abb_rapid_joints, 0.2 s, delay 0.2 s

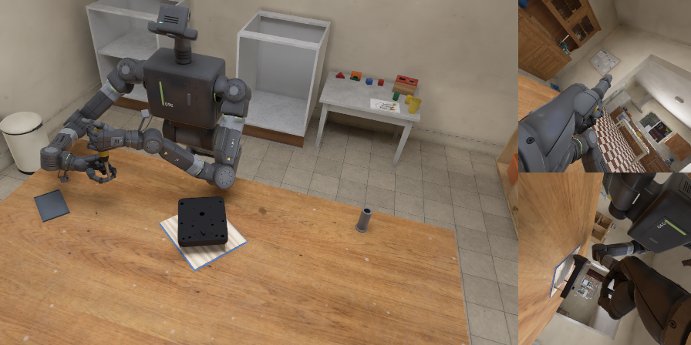R joints 33 40 -27 92 127 -85 -160, 430 -114 160, 38 90 -20, -92 39 0, 0, tips 17 39 107, 19 51 108, 7 45 63, -10 43 56, -22 41 51. L joints 39 4 -44 113 31 -30 89, 418 -179 369, -14 -98 11, -97 11 -19, 0, tips 67 -94 79, 21 -34 67, 5 -30 60, -11 -26 55, -29 -43 71. Torso joints 265. Base. Camera 1317 625 1126, -75 -17 -65, -27 96 7
T_ROB_R: MoveAbsJ [33.0,39.6,-27.0,91.9,126.5,-84.7,-159.8], vmax, fine, tool0;
T_ROB_R: g_MoveTo 0.0;
T_ROB_R: Set_thumb [17.3,39.4,106.7];
T_ROB_R: Set_index [19.2,51.2,108.5];
T_ROB_R: Set_middle [6.8,45.4,62.7];
T_ROB_R: Set_ring [-10.4,43.1,56.1];
T_ROB_R: Set_little [-21.9,41.4,50.8];
T_ROB_L: MoveAbsJ [38.9,3.6,-44.3,113.3,30.9,-30.4,89.0], vmax, fine, tool0;
T_ROB_L: g_MoveTo 0.0;
T_ROB_L: Set_thumb [66.7,-94.5,79.3];
T_ROB_L: Set_index [21.4,-33.9,67.1];
T_ROB_L: Set_middle [5.5,-29.7,59.8];
T_ROB_L: Set_ring [-11.0,-25.6,55.1];
T_ROB_L: Set_little [-28.7,-43.2,71.4];
Set_torso [264.8];
Set_base [0.0,0.0,0.0];

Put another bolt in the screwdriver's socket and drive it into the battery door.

T_ROB_R: Set_thumb [17.3,38.3,106.7];
T_ROB_R: Set_index [19.0,52.2,108.6];
T_ROB_R: Set_middle [6.8,45.5,62.8];
T_ROB_R: Set_ring [-10.2,42.9,56.4];
T_ROB_R: Set_little [-21.0,40.8,51.4];
T_ROB_L: MoveAbsJ [39.3,3.6,-44.3,113.4,30.9,-31.2,89.1], vmax, fine, tool0;
T_ROB_L: g_MoveTo 0.5;
T_ROB_L: Set_thumb [63.9,-95.7,79.5];
T_ROB_L: Set_index [21.8,-35.4,63.2];
T_ROB_L: Set_middle [5.5,-32.7,57.5];
T_ROB_L: Set_ring [-11.4,-28.5,51.0];
T_ROB_L: Set_little [-28.8,-42.7,69.8];
